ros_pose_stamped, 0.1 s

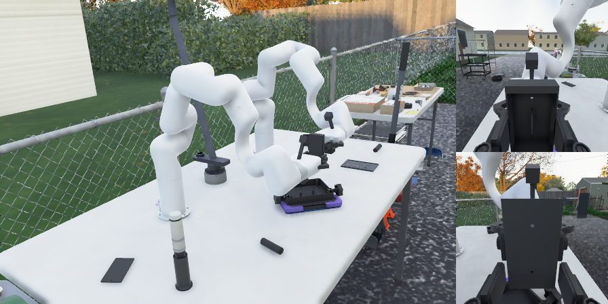R 491 -20 196, 0 100 0, 100 0 0, 63. L 491 16 231, 0 -100 1, -100 0 1, 50. Camera 1039 -1213 677, -59 74 -32, 80 60 -7
right_pose: {position: {x: 0.4908, y: -0.0202, z: 0.1962}, orientation: {x: -0.501, y: -0.500, z: -0.498, w: 0.501}}
right_gripper: {position: 0.0635}
left_pose: {position: {x: 0.4911, y: 0.0160, z: 0.2310}, orientation: {x: 0.498, y: -0.496, z: 0.500, w: 0.506}}
left_gripper: {position: 0.0500}

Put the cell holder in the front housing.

right_pose: {position: {x: 0.4908, y: -0.0233, z: 0.1962}, orientation: {x: -0.501, y: -0.500, z: -0.498, w: 0.501}}
left_pose: {position: {x: 0.4908, y: 0.0169, z: 0.2310}, orientation: {x: 0.498, y: -0.496, z: 0.500, w: 0.506}}
left_gripper: {position: 0.0408}
